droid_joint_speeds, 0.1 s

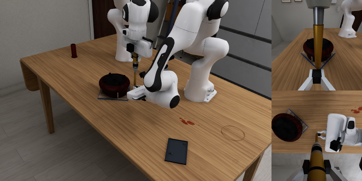R joints 35 26 27 88 -13 69 64, 438 204 314, 2 -1 -100, 0 100 -1, 29. L joints -29 20 21 146 77 75 17, 440 217 138, 0 -98 -19, -100 0 0, 0. Camera 1236 1090 859, -57 -63 -53, -75 66 3

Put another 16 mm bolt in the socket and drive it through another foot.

[0.00, 0.00, 0.00, 0.00, 0.00, 0.00, 0.00, 1.00, 0.00, 0.00, 0.00, 0.00, 0.00, 0.00, 0.00, 1.00]
